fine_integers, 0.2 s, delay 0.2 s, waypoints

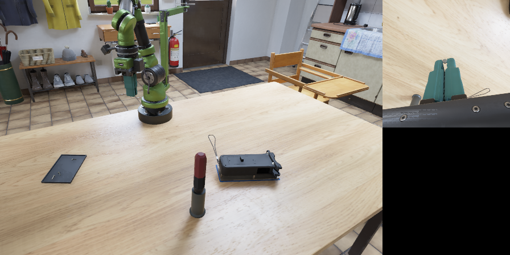R 54 -299 258, 1 0 -100, -1 100 0, 6. Camera 453 -982 584, -22 83 -52, 96 28 3
5394,-29879,25764,-200,31354,15,604

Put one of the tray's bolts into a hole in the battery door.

5433,-30880,24616,79,31351,15,43
